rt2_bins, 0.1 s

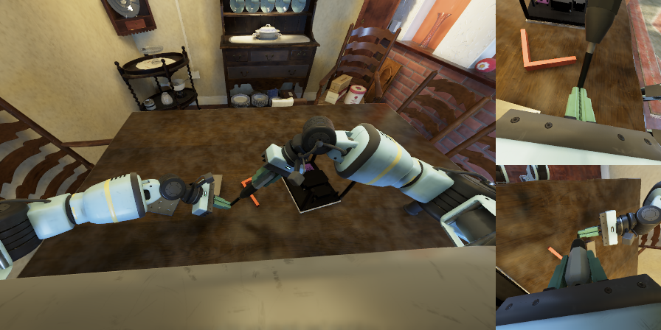R 427 -63 217, 0 57 -82, 1 82 57, 33. L 426 55 69, 0 -72 -69, -100 0 0, 2. Base. Camera 145 -5 630, 64 -4 -77, -6 -100 0

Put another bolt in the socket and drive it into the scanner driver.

0 129 128 126 128 128 128 203 128 128 128 128 128 128 255 128 128 128
